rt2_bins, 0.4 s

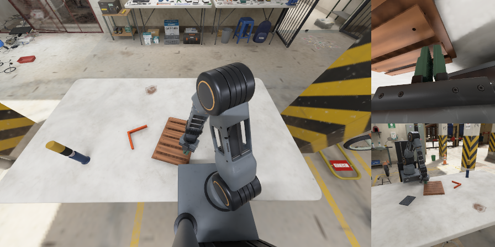R 273 150 44, -26 17 -95, -53 -85 0, 6. Base. Camera 10 164 733, 55 -2 -83, -3 -100 0

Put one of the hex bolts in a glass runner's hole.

0 128 127 125 128 128 128 255 128 128 128
